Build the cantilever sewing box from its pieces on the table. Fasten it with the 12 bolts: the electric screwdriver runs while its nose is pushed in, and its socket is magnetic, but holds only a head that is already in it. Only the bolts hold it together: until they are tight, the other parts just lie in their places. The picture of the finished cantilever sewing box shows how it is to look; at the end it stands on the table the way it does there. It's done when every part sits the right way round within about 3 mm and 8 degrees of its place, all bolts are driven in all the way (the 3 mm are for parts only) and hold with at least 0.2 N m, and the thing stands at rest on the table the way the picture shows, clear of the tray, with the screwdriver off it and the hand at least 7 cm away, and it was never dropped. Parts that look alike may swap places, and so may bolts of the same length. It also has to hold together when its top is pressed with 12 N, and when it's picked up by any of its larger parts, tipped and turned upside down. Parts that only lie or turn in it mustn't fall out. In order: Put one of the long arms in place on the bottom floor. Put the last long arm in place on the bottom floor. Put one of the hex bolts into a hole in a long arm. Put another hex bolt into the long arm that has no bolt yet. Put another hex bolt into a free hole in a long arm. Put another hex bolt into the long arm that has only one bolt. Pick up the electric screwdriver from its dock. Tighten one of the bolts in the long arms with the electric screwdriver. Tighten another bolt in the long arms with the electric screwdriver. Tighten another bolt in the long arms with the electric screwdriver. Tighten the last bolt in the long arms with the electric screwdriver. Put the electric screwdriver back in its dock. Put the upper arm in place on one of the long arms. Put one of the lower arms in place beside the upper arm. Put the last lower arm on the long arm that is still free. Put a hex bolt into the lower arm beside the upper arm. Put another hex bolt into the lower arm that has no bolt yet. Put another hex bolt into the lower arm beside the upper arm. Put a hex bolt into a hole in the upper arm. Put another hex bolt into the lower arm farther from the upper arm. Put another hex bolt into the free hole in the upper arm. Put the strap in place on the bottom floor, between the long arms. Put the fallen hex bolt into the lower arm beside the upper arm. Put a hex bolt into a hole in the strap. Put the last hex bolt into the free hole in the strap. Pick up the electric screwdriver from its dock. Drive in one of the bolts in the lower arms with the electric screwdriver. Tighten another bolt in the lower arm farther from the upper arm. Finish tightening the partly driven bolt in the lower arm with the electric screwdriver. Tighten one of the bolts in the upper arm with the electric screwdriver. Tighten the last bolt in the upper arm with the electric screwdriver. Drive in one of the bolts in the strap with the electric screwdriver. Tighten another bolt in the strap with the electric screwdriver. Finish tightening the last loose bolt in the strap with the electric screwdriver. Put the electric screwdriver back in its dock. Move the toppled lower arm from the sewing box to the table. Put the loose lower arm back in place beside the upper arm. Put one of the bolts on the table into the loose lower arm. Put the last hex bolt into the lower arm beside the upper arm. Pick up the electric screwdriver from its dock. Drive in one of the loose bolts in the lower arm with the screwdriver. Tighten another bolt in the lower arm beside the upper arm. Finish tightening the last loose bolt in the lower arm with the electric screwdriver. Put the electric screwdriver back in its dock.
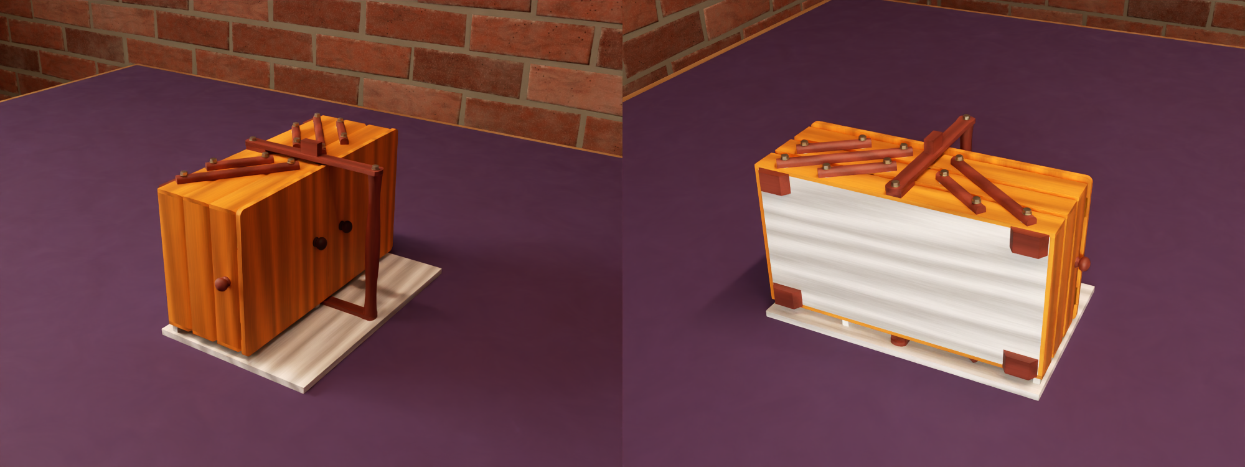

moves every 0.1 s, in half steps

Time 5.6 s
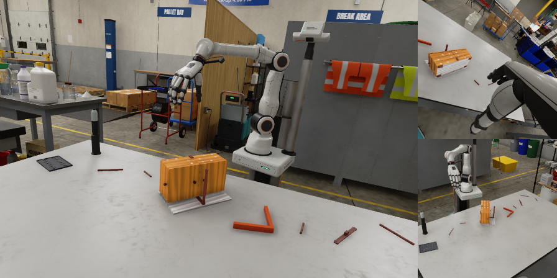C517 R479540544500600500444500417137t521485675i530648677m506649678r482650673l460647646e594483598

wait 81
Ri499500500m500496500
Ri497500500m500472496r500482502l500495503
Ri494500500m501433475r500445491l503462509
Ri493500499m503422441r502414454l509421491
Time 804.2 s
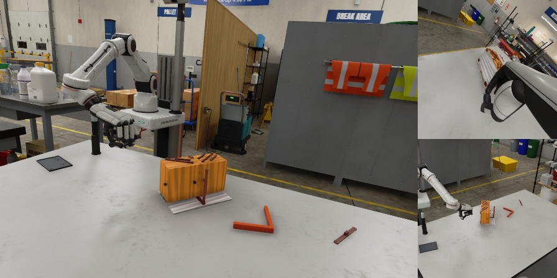C517 R423584474515599496599485496000t525555654i526577656m509562601r486558590l470556581e393483566

R590468480482476497500
R591472482482476497500
R591474484482478499500
R593478485480478499500
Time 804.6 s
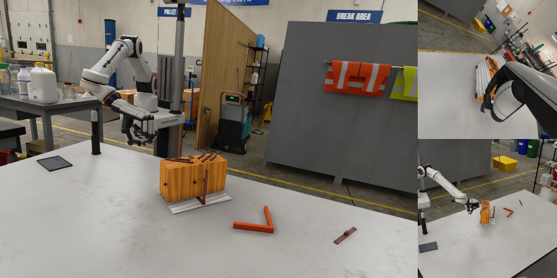C517 R443578469517598486598485516000t525555654i526577656m509562601r486558590l470556581e402484565

R593478485480480499500
R593482485482480499500
R595486485482480499500
R596492490480482499500
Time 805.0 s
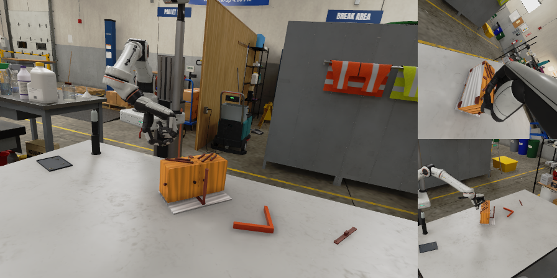C517 R467574464520595474593490536000t525555654i526577656m509562601r486558590l470556581e411488563

R593496493480484499500
R584500495482484499500
R575502497484486500500
R566506499486490498500
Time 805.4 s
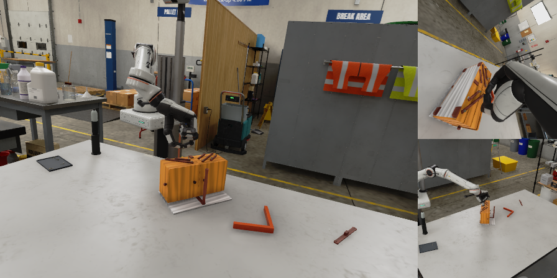C517 R486574462523591465588496548000t525555654i526577656m509562601r486558590l470556581e420492562

R556510500488492499500
R539514502492494500500
R526516503494496500500
R512516503
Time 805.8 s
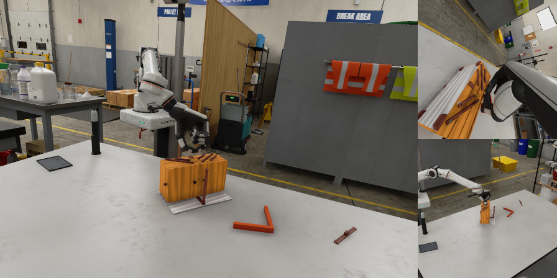C517 R496578461524588460585500552000t525555654i526577656m509562601r486558590l470556581e424495562

R503512505
R499506504
hold
hold
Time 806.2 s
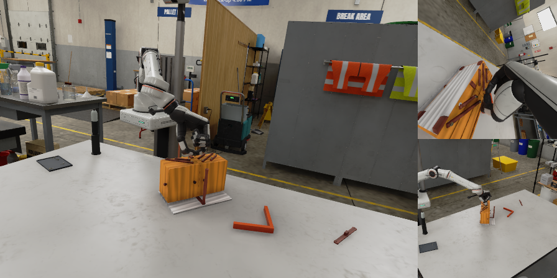C517 R496580462525588460585500552000t525555654i526577656m509562601r486558590l470556581e424496562

hold
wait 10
R502498507
R506498516
R510500525
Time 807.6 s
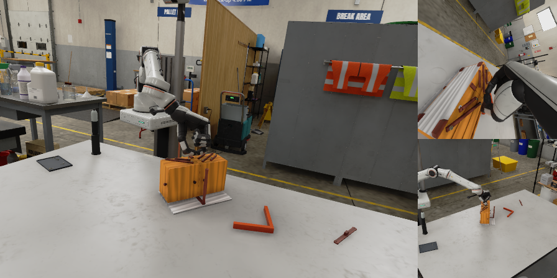C517 R497580463525588460585500552000t525555654i526577656m509562601r486558590l470556581e425494562

R511502528
R512504526
R509504521
R504504516
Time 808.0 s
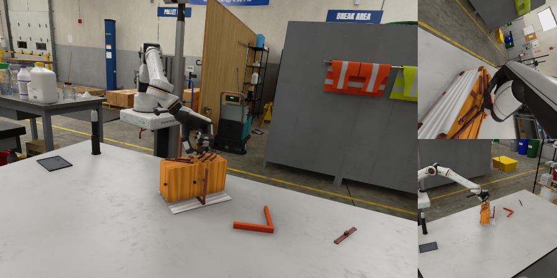C517 R500582468525588460585500552000t525555654i526577656m509562601r486558590l470556581e426490565

R501504511
R500502506
hold
hold
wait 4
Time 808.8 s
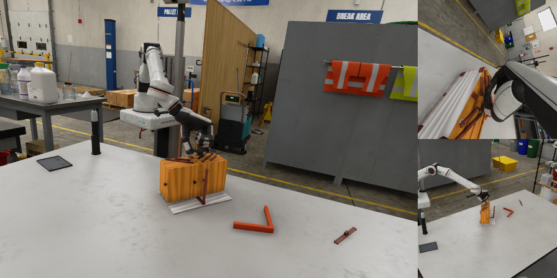C517 R500582469525588460585500552000t525555654i526577656m509562601r486558590l470556581e426489565

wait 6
R501498502
R502500501
R502502501
hold
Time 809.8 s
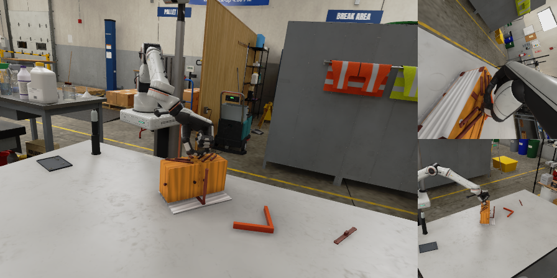C517 R500583468525588460585500552000t525555654i526577656m509562601r486558590l470556581e426490565

R501500504
R501498504498500499500
hold
R498498501495498497500
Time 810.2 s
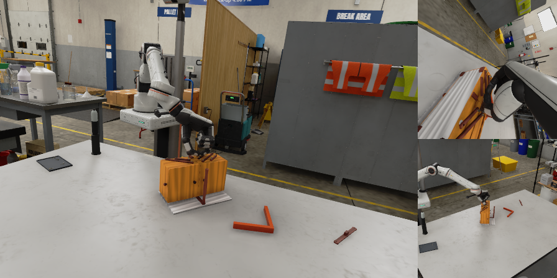C517 R501583469525588459585500552000t525555654i526577656m509562601r486558590l470556581e426490565

R498498501491498496500
R495498503489500493500
R497496505489500493500
R497498505489500493500
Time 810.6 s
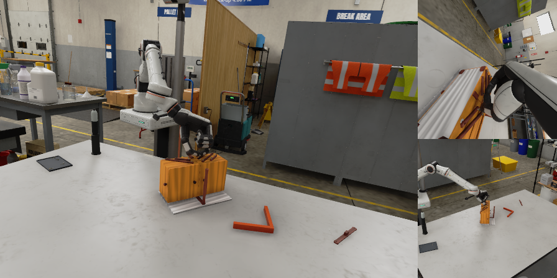C517 R500583468530583452585500553000t525555654i526577656m509562601r486558590l470556581e425486567

R498496506489500493500
R498498506489500493500
R498498506487500493500
R498500506487500493500
